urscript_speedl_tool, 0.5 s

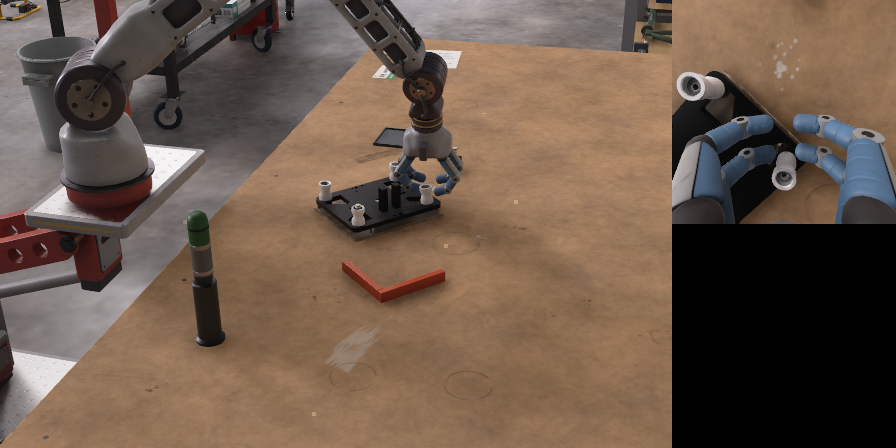R 152 888 1834, 5 98 20, 97 0 -26, 19, tips 18 -18 131, 18 17 131, -18 20 133, -18 -17 130. Base. Camera 928, -2 46 89, 100 4 0

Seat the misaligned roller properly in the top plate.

speedl(in_tool([0.014, 0.000, -0.058, 0.00, 0.00, 0.00]), a=5)
rq_move(217)
set_thumb([0.000, 0.000, 0.000])
set_index([0.000, 0.000, 0.000])
set_middle([0.000, -0.004, -0.003])
set_ring([0.000, 0.000, 0.000])
set_base([0.000, 0.000, 0.000])
